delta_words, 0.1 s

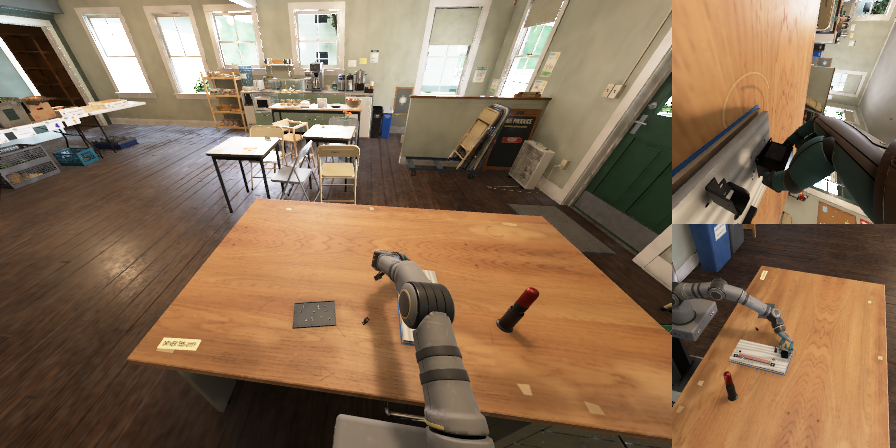R 302 686 622, 73 67 -11, 15 -1 99, 21, tips 13 16 105, 12 61 105, 5 37 53. Base. Camera 732, 0 60 80, 100 0 0

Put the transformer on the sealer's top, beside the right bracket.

R down 2 tipaway 0 close 15t500520495i503480494m500500500
